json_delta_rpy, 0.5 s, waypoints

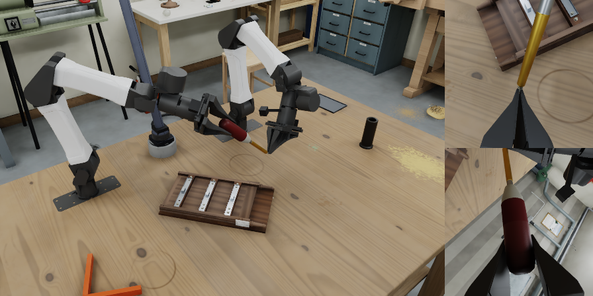R 321 62 233, 72 65 -26, -39 68 61, 35. L 337 207 101, 26 -46 -85, -96 -11 -24, 2. Camera 1027 -464 782, -67 47 -58, 59 81 -2

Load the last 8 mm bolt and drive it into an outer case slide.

{"right": {"position": {"x": 0.1, "y": 0.2, "z": 0.4}, "rotation": {"roll": 0.1, "pitch": -0.1, "yaw": 0.0}, "grip": 0.40}, "left": {"position": {"x": 0.4, "y": -2.3, "z": 2.5}, "rotation": {"roll": 0.0, "pitch": 0.1, "yaw": 0.1}, "grip": 0.00}}
